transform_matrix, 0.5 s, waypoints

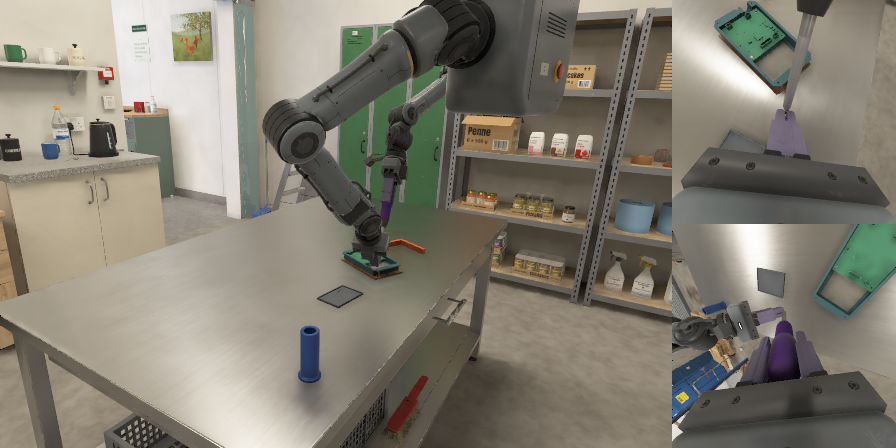R 325 -31 247, -19 50 -84, 29 -79 -54, 34. L 282 75 94, 22 -59 -78, -94 -35 0, 2. Base. Camera -387 1042 561, 62 -73 -29, -76 -65 3
right matrix: 0.938 0.285 -0.195 0.325 0.345 -0.793 0.502 -0.031 -0.011 -0.538 -0.843 0.247; gripper: 0.034
left matrix: 0.269 -0.939 0.216 0.282 -0.732 -0.345 -0.588 0.075 0.626 0.001 -0.780 0.094; gripper: 0.002
base: 0.000 0.000 0.000

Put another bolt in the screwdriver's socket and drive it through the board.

right matrix: 0.939 0.285 -0.194 0.325 0.344 -0.791 0.505 -0.030 -0.010 -0.541 -0.841 0.246; gripper: 0.024
left matrix: 0.279 -0.939 0.203 0.283 -0.767 -0.345 -0.542 0.071 0.578 -0.005 -0.816 0.096; gripper: 0.000
